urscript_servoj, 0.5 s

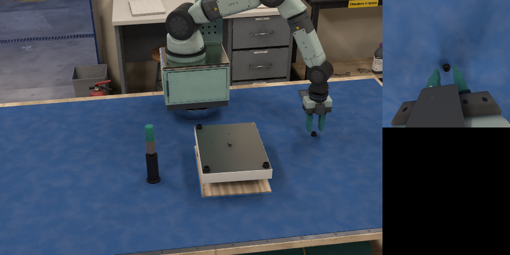R joints -62 61 -5 91 9 29 53, 277 416 36, 0 1 -100, -4 -100 -1, 34. Camera 1823 -196 1024, -85 8 -52, 11 99 -3
servoj([-1.0755, 1.0621, -0.0872, 1.5838, 0.1510, 0.4999, 0.9308])
rq_move(164)

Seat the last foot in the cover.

servoj([-1.0718, 1.1115, -0.0829, 1.5632, 0.1538, 0.4675, 0.9282])
rq_move(177)
